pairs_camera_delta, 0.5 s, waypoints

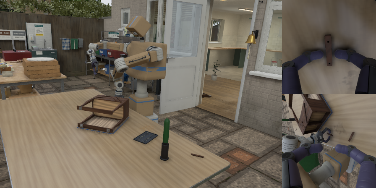R -404 -186 1942, 29 86 -41, -34 49 80, 23, tips 0 -20 130, 0 20 131. L -194 144 1848, -4 96 28, -91 8 -41, 21, tips 0 19 130, 0 -18 130. Base. Camera 654, 4 -96 -28

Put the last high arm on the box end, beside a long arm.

R: position x=+0 y=+0 z=-1 rotation rx=-0.4 ry=+0.0 rz=-0.3 grip=+1 thumb thumb_x=+0 thumb_y=+0 thumb_z=+0 index index_x=+0 index_y=-1 index_z=+0 | L: position x=+0 y=+1 z=+0 rotation rx=+0.3 ry=+0.1 rz=-0.4 grip=-20 thumb thumb_x=+0 thumb_y=-10 thumb_z=-4 index index_x=+0 index_y=+13 index_z=-6 | base forward=+0 left=+0 turn_left=+0.0
